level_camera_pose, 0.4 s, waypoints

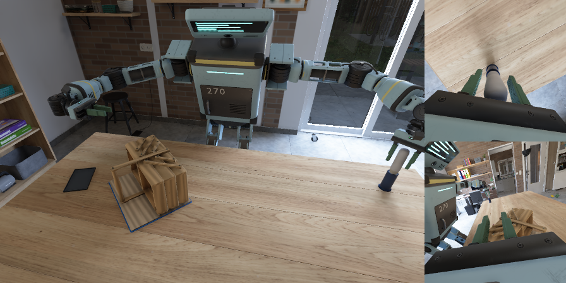R -422 389 823, 97 3 -22, -22 0 -98, 26. L 736 564 720, -20 97 -15, -60 0 80, 56. Base. Camera 1468, 0 54 84, 100 0 0
R395597456597503478478500402026 L684641430480597485440500580056 B500500500

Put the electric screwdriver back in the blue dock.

R395597456597503478478500403026 L686632431480597485440500580061
